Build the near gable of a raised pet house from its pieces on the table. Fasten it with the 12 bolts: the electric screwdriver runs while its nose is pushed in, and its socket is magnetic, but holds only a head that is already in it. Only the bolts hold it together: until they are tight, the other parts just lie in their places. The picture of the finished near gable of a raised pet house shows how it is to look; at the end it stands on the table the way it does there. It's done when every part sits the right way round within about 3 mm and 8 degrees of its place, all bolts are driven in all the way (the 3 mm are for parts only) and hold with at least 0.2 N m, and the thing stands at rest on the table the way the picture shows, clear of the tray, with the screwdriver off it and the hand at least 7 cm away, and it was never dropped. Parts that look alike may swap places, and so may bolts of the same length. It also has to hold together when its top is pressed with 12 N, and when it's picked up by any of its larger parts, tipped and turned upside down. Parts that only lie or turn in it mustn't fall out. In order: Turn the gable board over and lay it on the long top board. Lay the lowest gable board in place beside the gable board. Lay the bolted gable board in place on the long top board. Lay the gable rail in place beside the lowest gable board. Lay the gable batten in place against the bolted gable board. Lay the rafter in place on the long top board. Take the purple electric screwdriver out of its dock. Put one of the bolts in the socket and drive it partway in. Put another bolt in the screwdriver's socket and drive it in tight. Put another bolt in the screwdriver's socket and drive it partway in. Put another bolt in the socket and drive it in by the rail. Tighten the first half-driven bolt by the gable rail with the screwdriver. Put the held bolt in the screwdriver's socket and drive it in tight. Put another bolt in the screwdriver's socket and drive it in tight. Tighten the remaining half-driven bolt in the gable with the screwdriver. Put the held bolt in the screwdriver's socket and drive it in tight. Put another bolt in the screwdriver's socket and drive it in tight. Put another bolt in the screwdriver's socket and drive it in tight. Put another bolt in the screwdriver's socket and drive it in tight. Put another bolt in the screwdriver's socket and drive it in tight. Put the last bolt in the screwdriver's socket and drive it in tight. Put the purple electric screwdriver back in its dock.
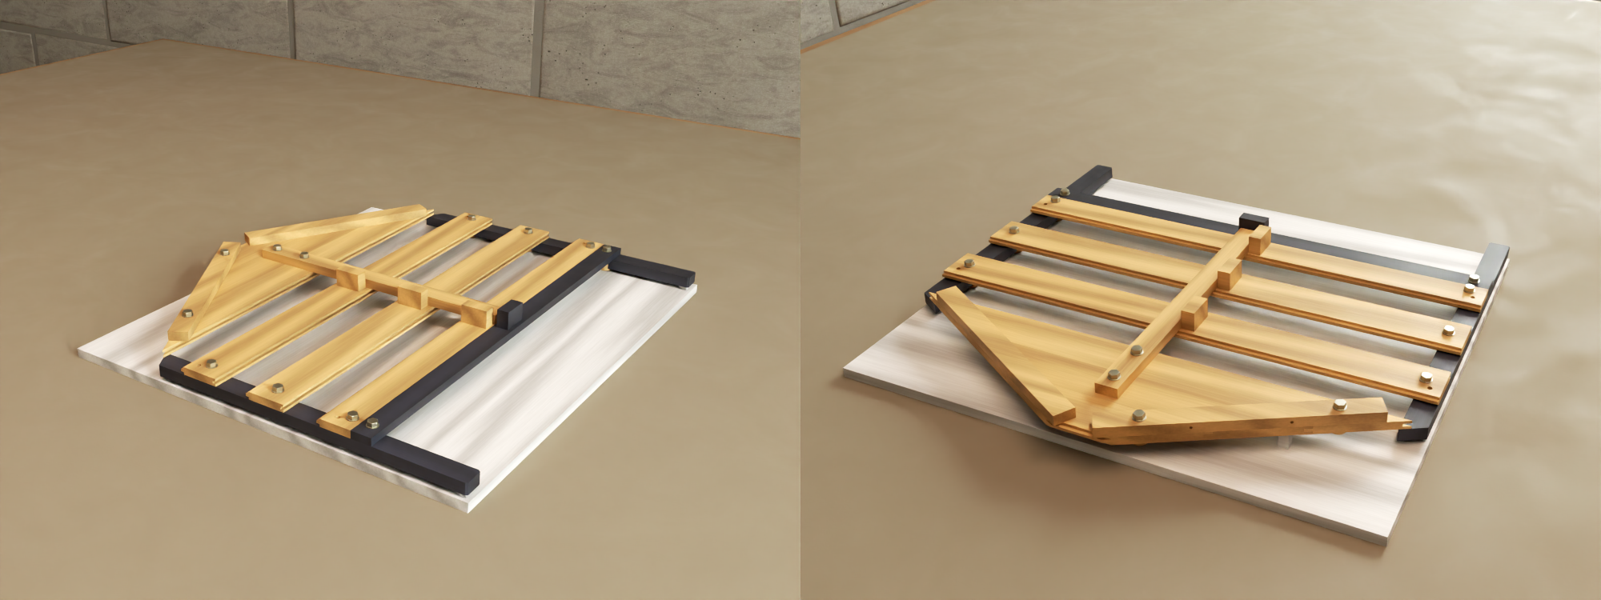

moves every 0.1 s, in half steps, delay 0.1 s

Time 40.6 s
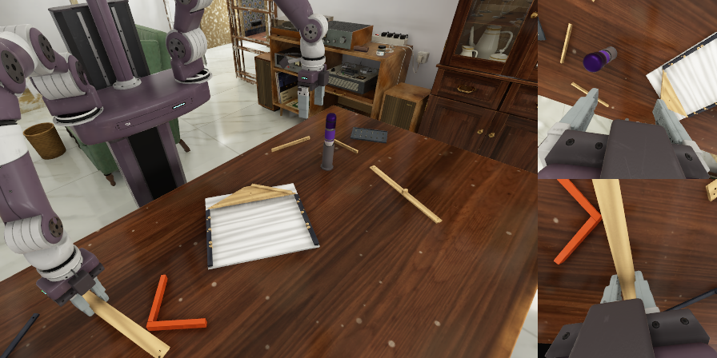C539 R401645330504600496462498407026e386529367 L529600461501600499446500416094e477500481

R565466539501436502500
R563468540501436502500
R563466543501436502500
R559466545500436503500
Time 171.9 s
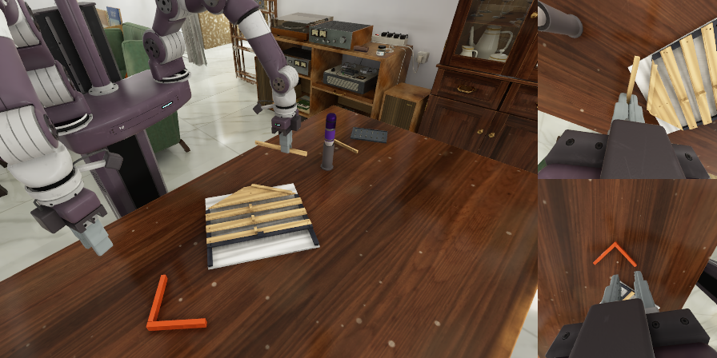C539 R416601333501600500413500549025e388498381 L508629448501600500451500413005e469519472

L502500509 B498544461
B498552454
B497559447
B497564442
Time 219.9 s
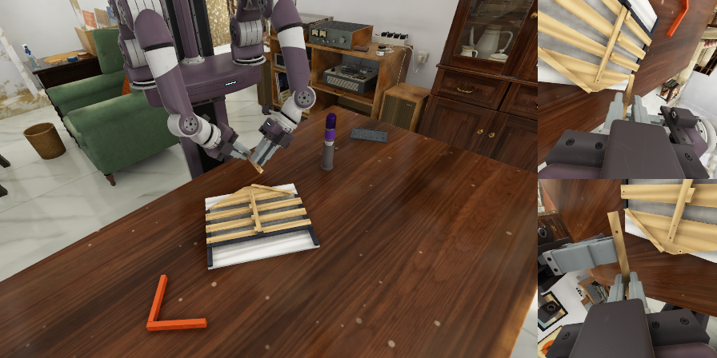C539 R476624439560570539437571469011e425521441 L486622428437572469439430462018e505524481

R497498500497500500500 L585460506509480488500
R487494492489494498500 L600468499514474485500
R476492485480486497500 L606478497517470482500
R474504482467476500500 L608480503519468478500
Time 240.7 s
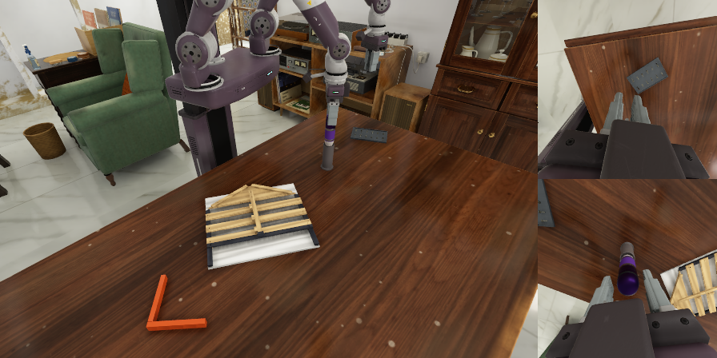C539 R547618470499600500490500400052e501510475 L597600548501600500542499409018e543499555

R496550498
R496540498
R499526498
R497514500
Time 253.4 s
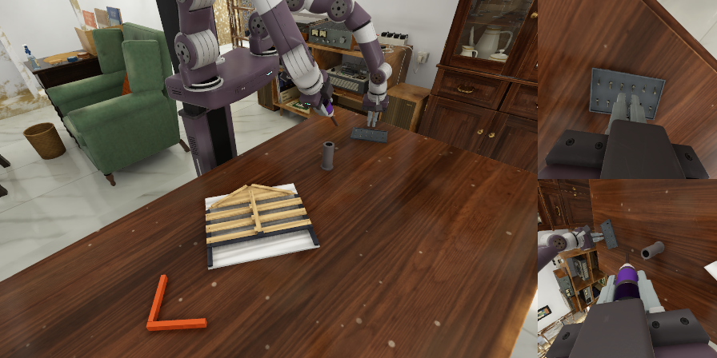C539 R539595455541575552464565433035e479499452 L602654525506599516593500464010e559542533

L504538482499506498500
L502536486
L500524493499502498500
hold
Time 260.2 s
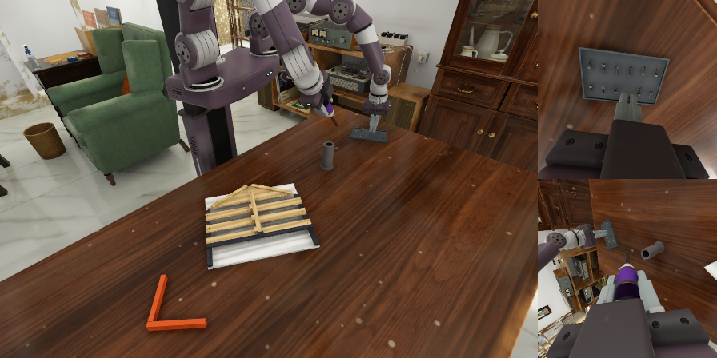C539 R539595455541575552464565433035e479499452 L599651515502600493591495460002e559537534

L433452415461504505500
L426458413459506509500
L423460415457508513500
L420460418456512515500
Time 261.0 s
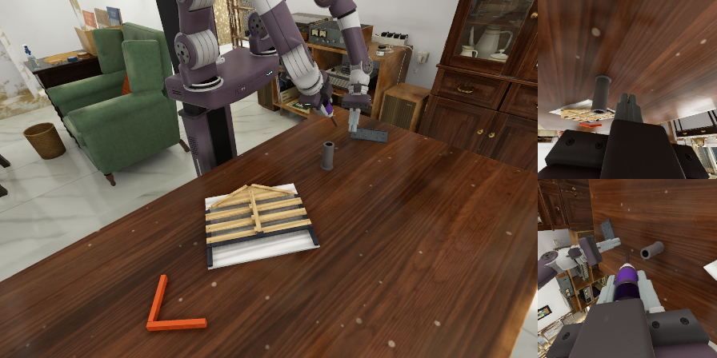C539 R539595455541575552464565433035e479499452 L566633482480580443588489453002e546528532

L444474470478512517500
L465484484487508512500
L480490493
L490494497497502502500
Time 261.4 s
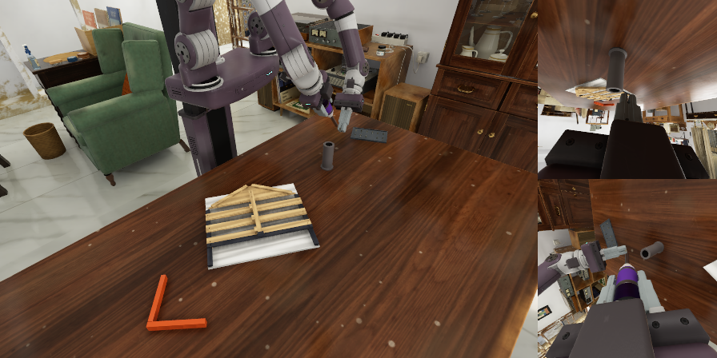C539 R539596455541575552464565433035e479499452 L558630478470571437586491449002e545528532

L493496500
L496498501498502501500
hold
hold
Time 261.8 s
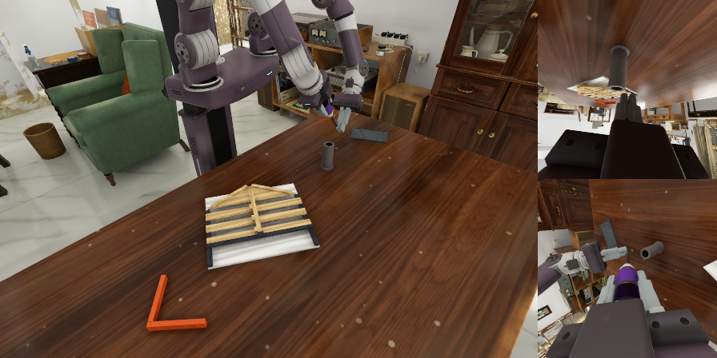C539 R539596455541575552464565433035e479499452 L557629478468570436585491448002e545529531

hold
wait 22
R501502504
R508512511
R512518516
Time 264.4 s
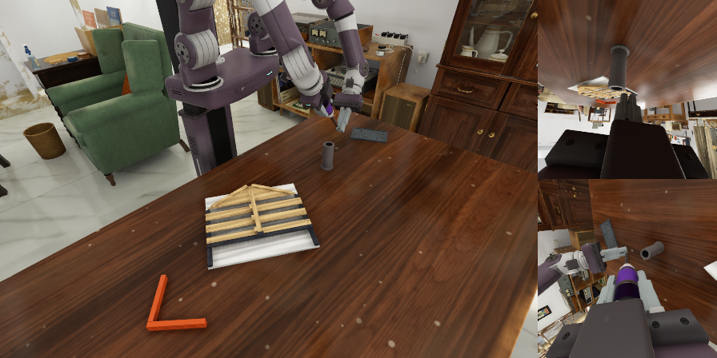C539 R540597455541575552464565433035e480500452 L557629478468570436585491448002e545529531

R509518516
R503512510
R499506506 L498496501
R499502506
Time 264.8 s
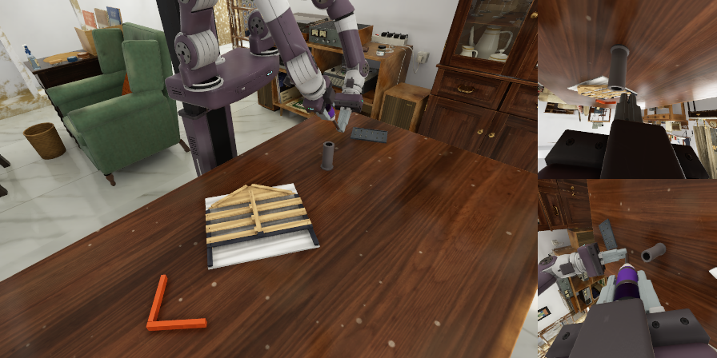C539 R541601458541575552464565433035e482503452 L557629478468570436585491448002e545529532

R499500506
R499502506 L497498500
R499500508 L497498500
R499498508
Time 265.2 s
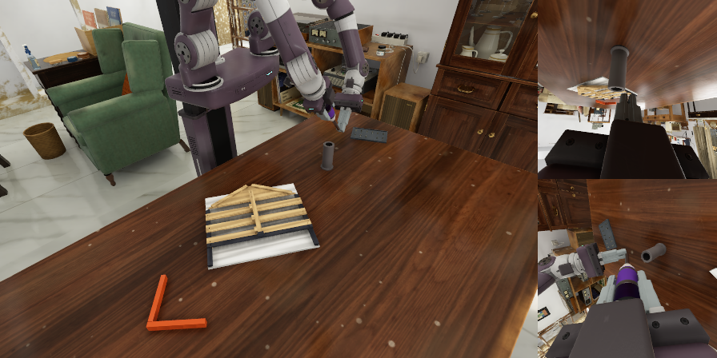C539 R542601458541575551464565433035e482503453 L557630478468571437585492448002e546529532

R500496507 L497494500
R500496507
R500496507
R500500507
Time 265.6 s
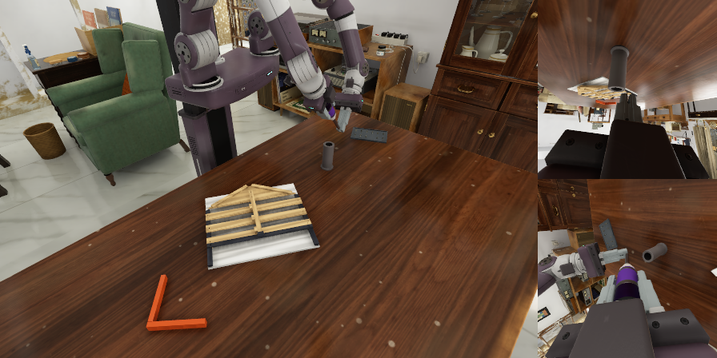C539 R542600459541576551464565433035e482502453 L557630478469571437585492448002e546529532

R502504509
R502506509
R502506509
R499506508
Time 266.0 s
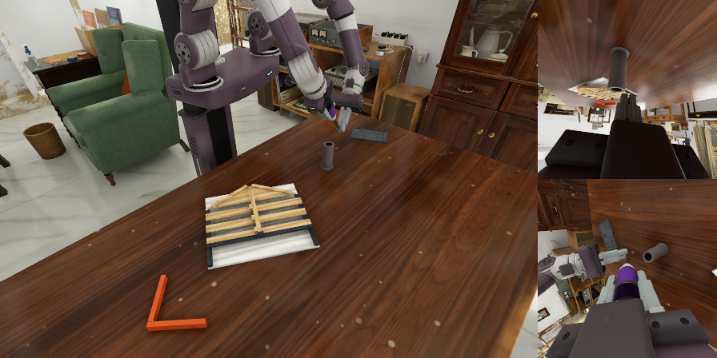C539 R542601460541576551464565433035e483503453 L558630478469571437585492448002e546529532

R499506508
R499502506
R497496500
R496494498
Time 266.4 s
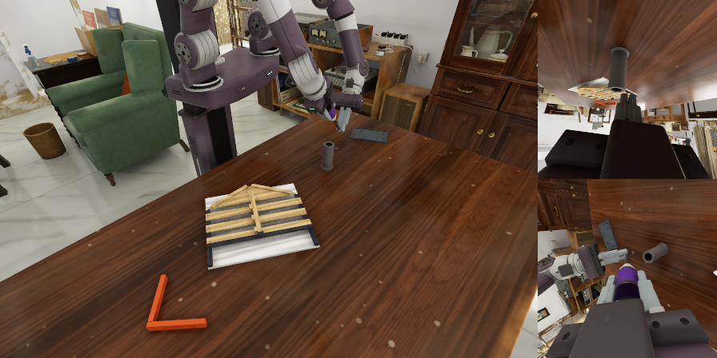C539 R542601460541575551464565433035e483503453 L557630478469571437585492448002e546529532

hold
hold
hold
hold
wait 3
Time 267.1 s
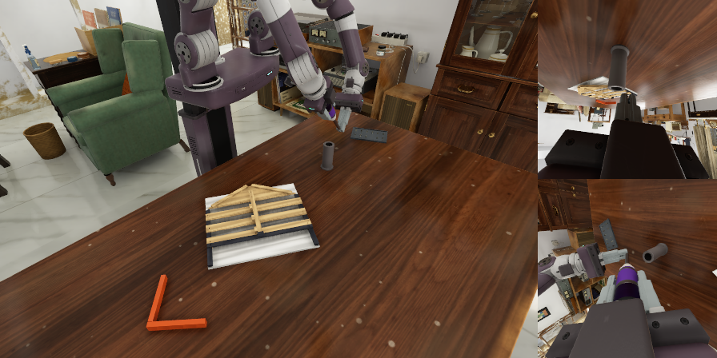C539 R542601459541575552464565433035e483503453 L557629478468571437585491448001e545529532

hold
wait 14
L497498500500500500514
L497498500500500500513
hold
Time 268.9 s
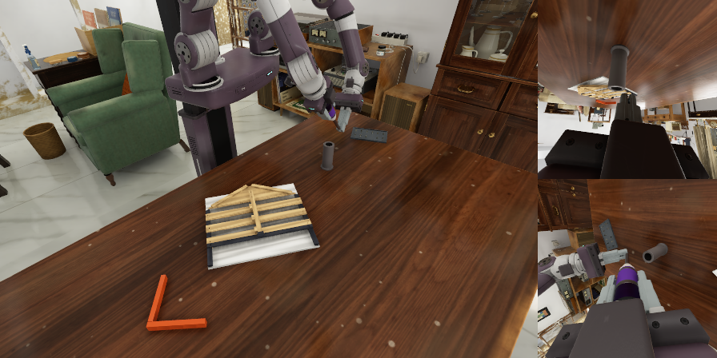C539 R542601460541575552464565433035e483503453 L557629478468571437585492448015e545529531

hold
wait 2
R495492496 L501502504502500499500
R486476485 L509506516506498495500
R481466469498502501500 L518510524511496492500
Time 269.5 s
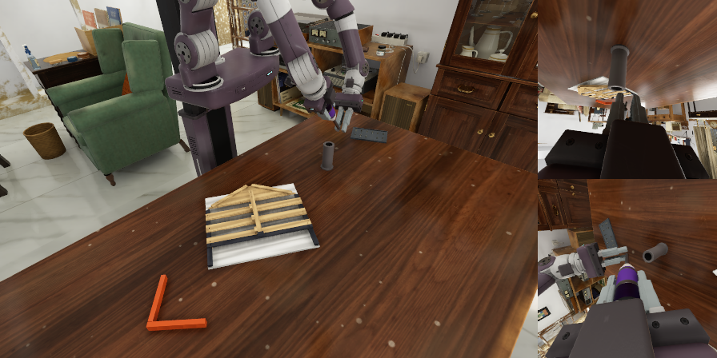C539 R542601459541575552464565433035e482502453 L558630478469571437585492448014e546528532

R487478450491508504500 L525514529514494489500
R492498433483512508500 L534516532519490488500
R493512415477516513500 L550522540527486482500
R492522403472518516500 L564528552534482479500
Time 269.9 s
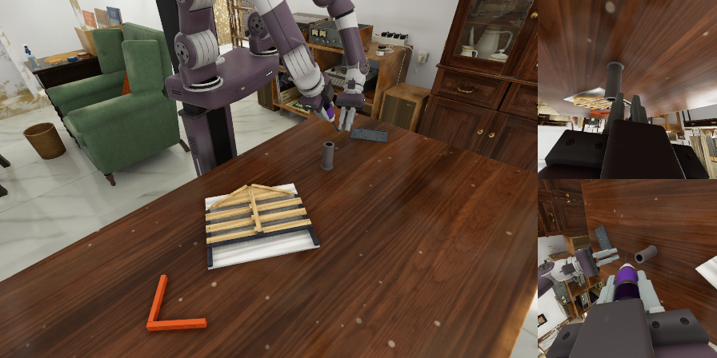C539 R539598447540581543457558431035e479500450 L564633485478581445587491452014e546527533

R485524394470518520500 L574532564539480478500
R479522390473518523500 L575532576544480479500
R474522389474518525500 L572530581547482482500
R468524391474516525500 L566528583546484485500
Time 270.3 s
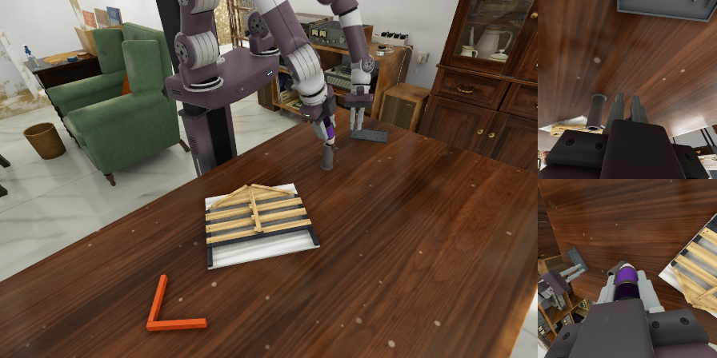C539 R535604424530593521440536428035e481502445 L580640499497595469592490462014e551526532

R462524393478514527500 L560528585547486489500
R457524397479514529500 L557528588548488491500
R455528404482512529500 L551536584545490493500
R457532417485508524500 L540542573538492497500
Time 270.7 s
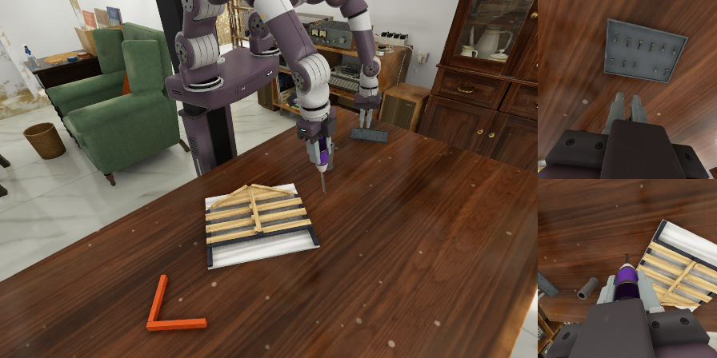C539 R527610402511599505428511431035e484509436 L593647516505600501594496467014e558532531

R471534449491506514500 L521540544525496496500
R484532479 L507532520
R494520495497500502500 L500520510504500499500
R496508498498500501500 L499510506
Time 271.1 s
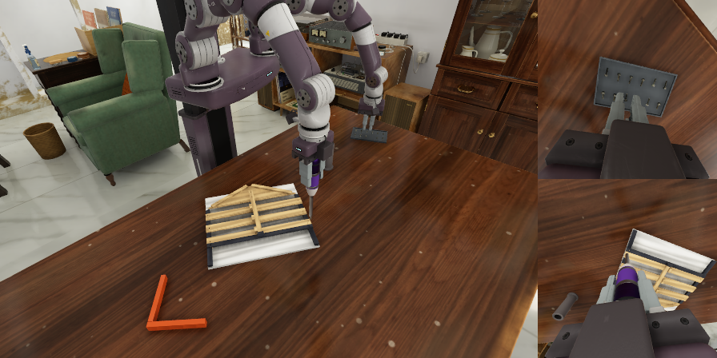C539 R522618393501600500425501433035e485515432 L597655524506599515595499470014e560540530

L500504503502500499500
R497498500 L500502503
hold
hold
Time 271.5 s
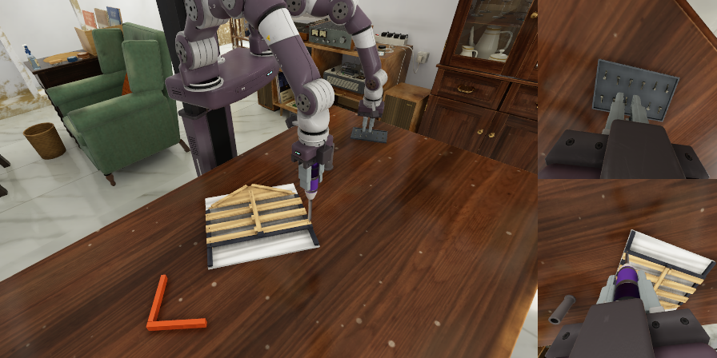C539 R521619392501600500425500433035e485516432 L598657524506599516595499470014e560541530

hold
hold
hold
hold
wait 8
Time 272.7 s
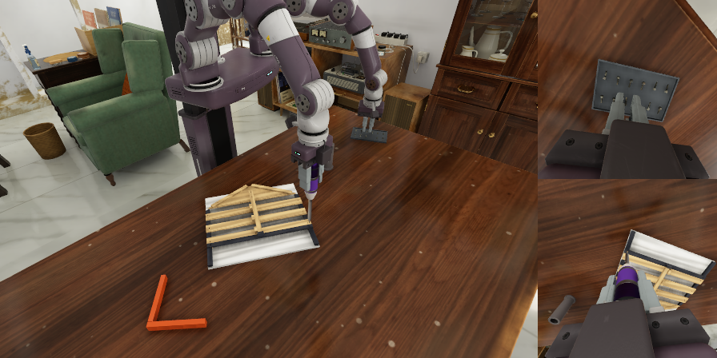C539 R521619392501600500425500433035e485516432 L597657524506599516595499470014e560541530

hold
hold
hold
hold
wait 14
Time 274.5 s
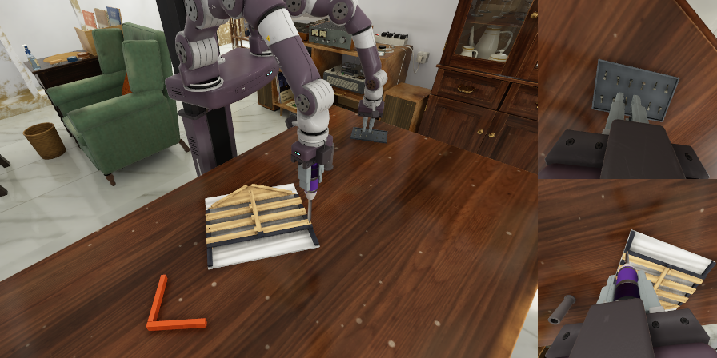C539 R521619392501600500425500433035e485516432 L598657524506599516595499470014e560541530

hold
hold
hold
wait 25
R498500501
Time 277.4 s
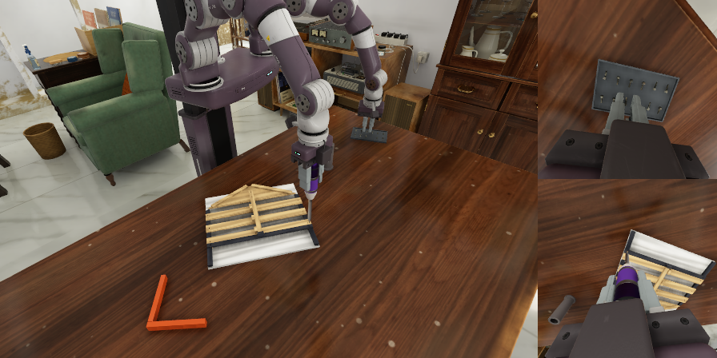C539 R521619392501600500425500433035e485516432 L597657524506599516595499470014e560541530

R497504500
R497506500
R497504502
R498502504
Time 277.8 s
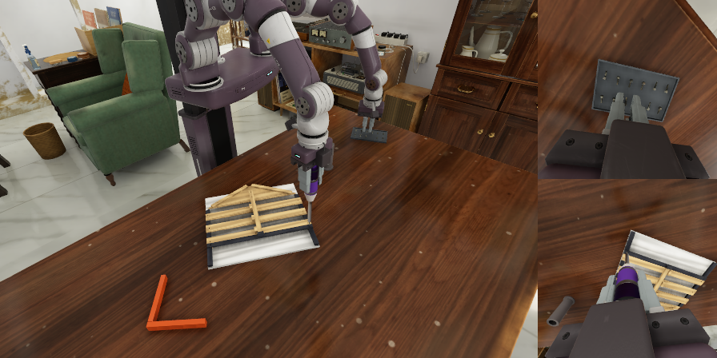C539 R521621392501600500425500433035e486517431 L598657524506599516595499470014e560541530

R500500503
R498500501
hold
R498498501
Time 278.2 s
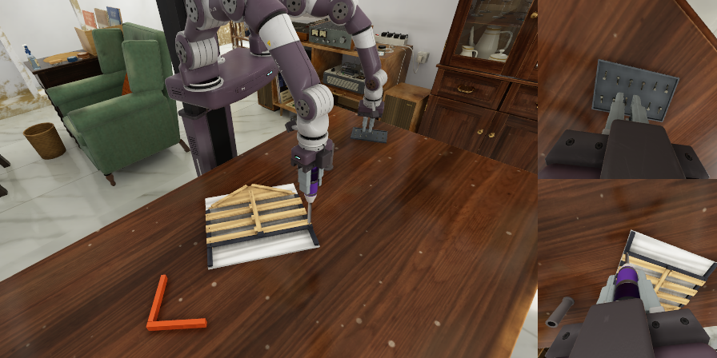C539 R521621392501600500425500433035e486517431 L598657524506599516595499470014e560541530

R500498500
hold
R498496501
hold
R498498501
R498498501
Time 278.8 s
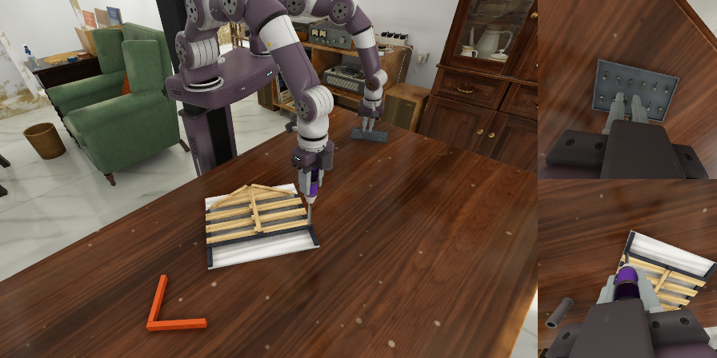C539 R521622392501600500425500433035e486518431 L597657524506599516595499470014e560541530

R498498501
R498498501
R498500501
hold
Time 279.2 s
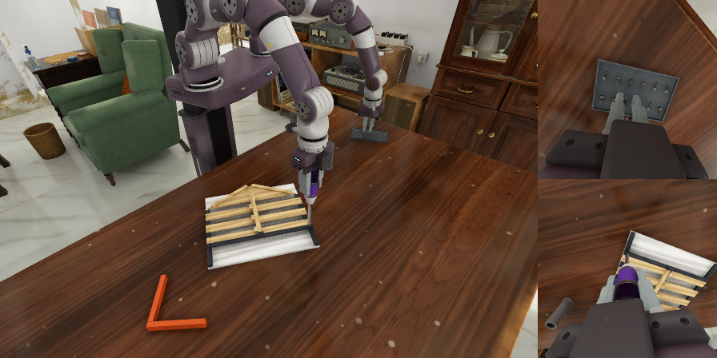C539 R521623392501600500425500433035e486518431 L597657524506599516595499470014e560541530

R498498501
R498500501
hold
R498500504
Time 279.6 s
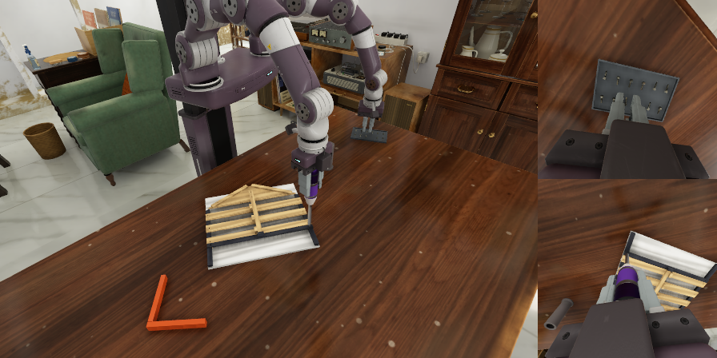C539 R521623392501600500425501433035e486519430 L597657524506599516595499470014e560541530

hold
R498498501
R498498501
hold
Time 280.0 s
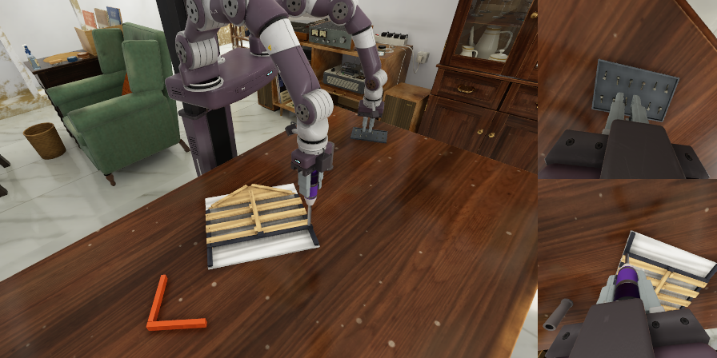C539 R521624392501600500425501433035e486519430 L597657524506599516595499470014e560541530

R498500501
R498502501
R498496501
hold
hold
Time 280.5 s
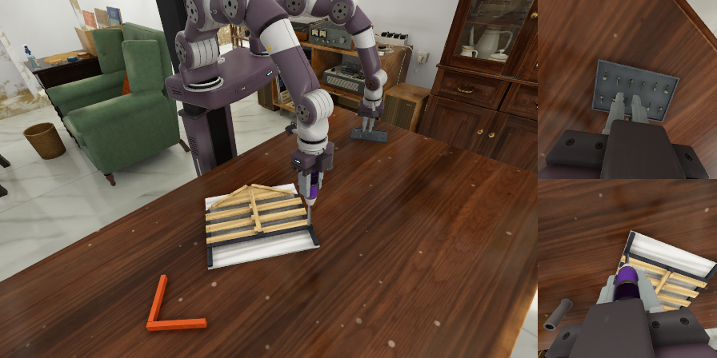C539 R521624392501600500425500433035e486519430 L598657524506599516595499470014e560541530

hold
hold
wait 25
R498498504 L498506501500502500496
R498502504 L498522501500504500500
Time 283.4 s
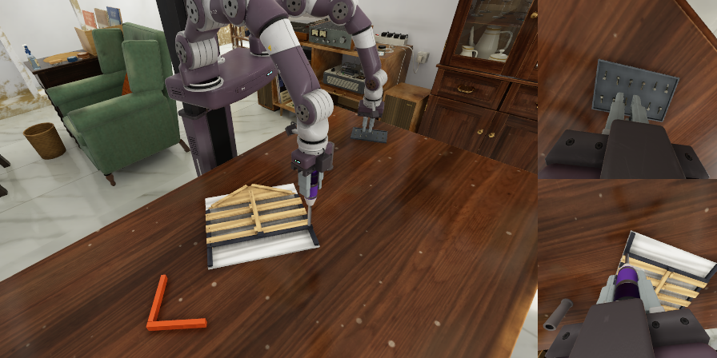C539 R521624392501600500425500433035e486519430 L598657524506599516595499469010e560541530

R498504504 L500528503
R497508502 L501520502
R497508502 L500510500
hold
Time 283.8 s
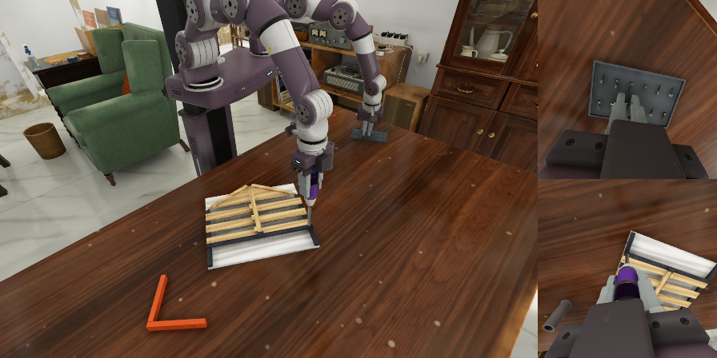C539 R521624392501600499425500433035e487519430 L598662524506599516595500468010e561546530

R500504503 L497498500500500500497
L498498501
R496504505
R496504505
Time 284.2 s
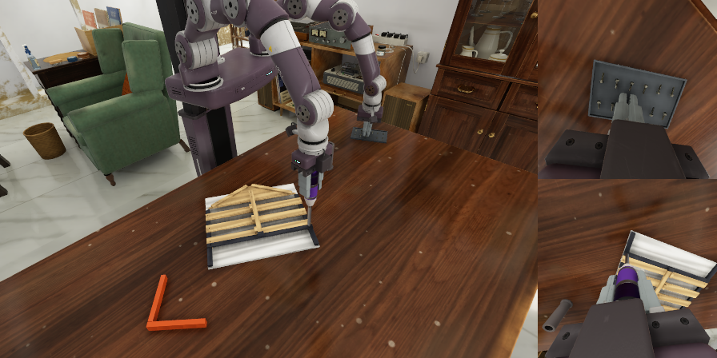C539 R521624392500600499425500433035e487519430 L598662524506599516595500468005e561546530

R495502504 L499498498496500501500
R494502502 L498500497488500504500
R496504501 L498502497482500506500
R498504501 L496502498480500507500
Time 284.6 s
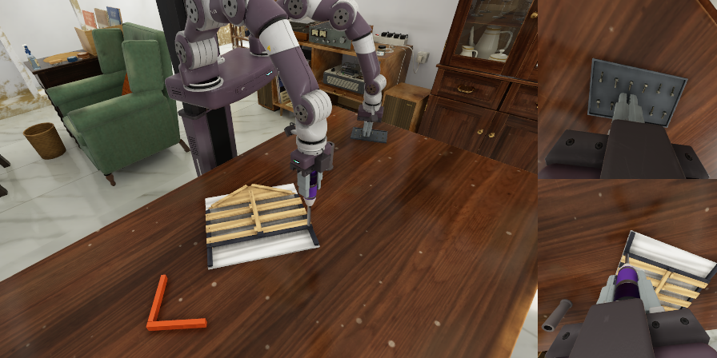C539 R521624392501600500425501433035e486519430 L598662524503600509595500468005e562546532

R501504502 L498502497485500504500
R501504502 L499502498
R501504502 L497502500498500501495
R500504503
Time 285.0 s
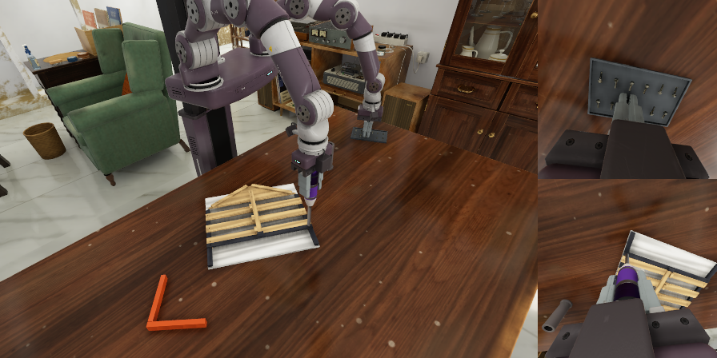C539 R521624392500600500425500433035e487520430 L597663523501600502595500468002e563546534

R498502504
hold
R497502502
R496504501
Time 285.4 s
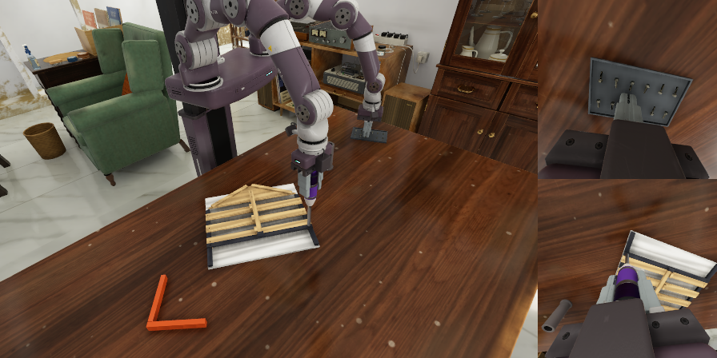C539 R521624392500600499425500433035e487519430 L597663523501600502595500468002e563546535

hold
hold
R500500503
R501496502
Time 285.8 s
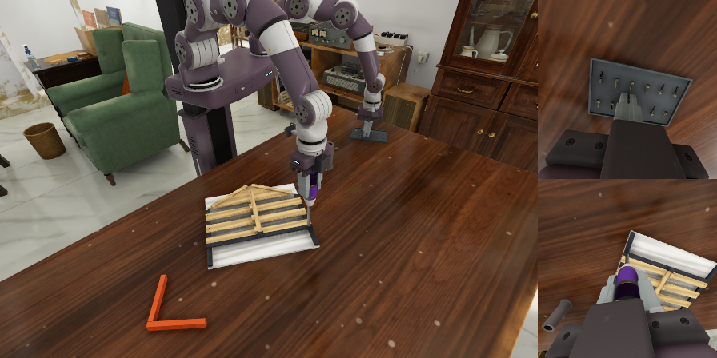C539 R521624392501600500425500433035e487519430 L597663523501600502595500468002e563546535

R500496500
hold
hold
hold
